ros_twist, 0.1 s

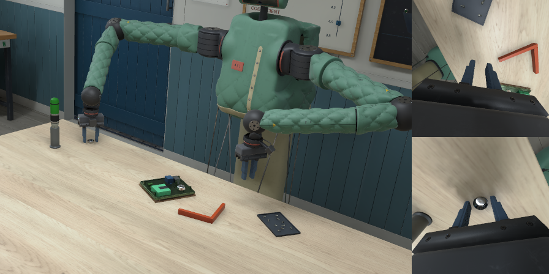R 535 -557 16, 0 0 -100, -86 51 0, 44. L 561 287 131, 0 0 -100, 90 -44 0, 24. Base. Camera 2083 1067 898, -79 -51 -35, -57 82 9

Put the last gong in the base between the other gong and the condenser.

right_twist: {linear: {x: -0.004, y: 0.002, z: -0.008}, angular: {x: 0.03, y: -0.08, z: 0.10}}
right_gripper: {position: 0.028}
left_twist: {linear: {x: 0.000, y: 0.000, z: 0.000}, angular: {x: 0.00, y: 0.00, z: 0.00}}
left_gripper: {position: 0.024}
cmd_vel: {linear: {x: 0.000, y: 0.000}, angular: {z: 0.00}}
